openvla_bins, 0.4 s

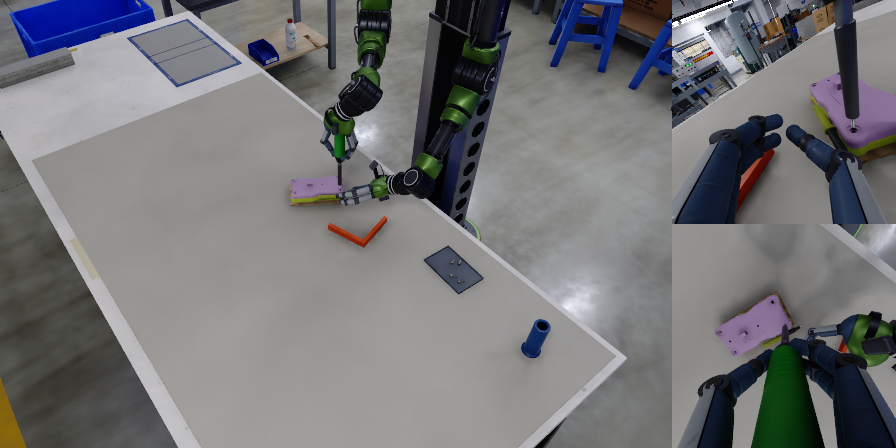R 10 -211 1643, 1 68 73, 95 22 -21, 14, tips 0 -16 145, 12 15 146, -12 16 146. L 24 -82 1671, -96 25 12, 4 -30 95, 4, tips 0 11 145, 12 -10 147, -12 -10 146. Base. Camera 1995, 0 -69 -73

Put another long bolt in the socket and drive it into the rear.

129 130 130 128 128 128 0 128 128 128 128 128 128 128 128 128 128 128 128 128 128 128 6 128 128 128 128 128 128 128 128 128 128 128 128
